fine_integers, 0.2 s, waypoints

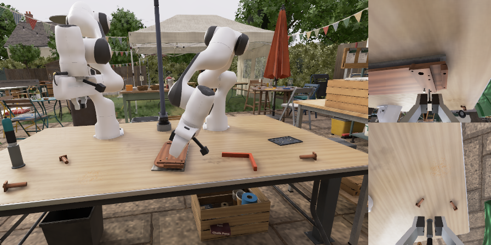R 519 -329 271, 0 0 -100, 96 -28 0, 15. L 577 31 65, -18 -39 -91, 91 -41 -1, 6. Camera 1301 -38 380, -96 13 -25, 14 99 -3
51947,-32931,27117,25113,18851,43,1476,57716,3064,6541,23977,15569,-5400,608

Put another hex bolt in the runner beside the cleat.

51934,-32953,27125,25113,18853,43,1475,57608,3116,5231,23939,15494,-5189,3
